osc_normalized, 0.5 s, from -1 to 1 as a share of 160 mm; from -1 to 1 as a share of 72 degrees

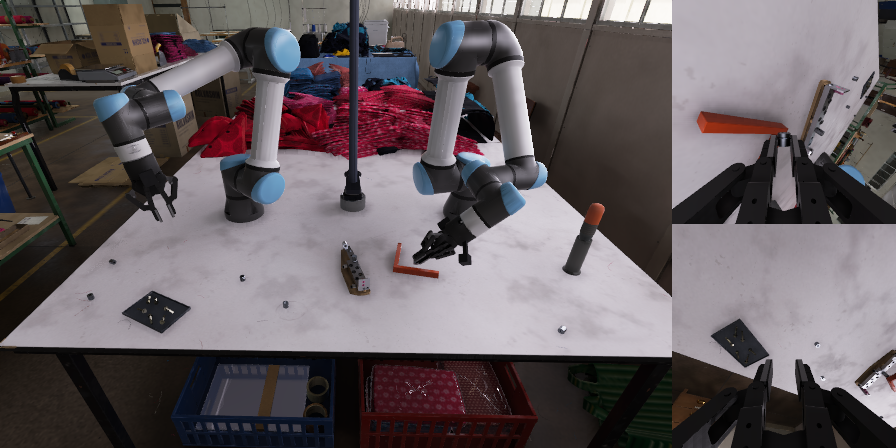R 444 -510 225, 9 22 -97, -60 79 13, 26. L 432 195 74, -2 -73 -69, 35 -65 68, 15. Camera 1267 -17 686, -85 -3 -52, -3 100 -1

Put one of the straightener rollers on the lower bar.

[-0.134, -0.605, -0.330, 0.039, -0.069, 0.169, 0.39, -0.001, -0.498, -0.012, -0.103, 0.412, 0.245, 0.71]
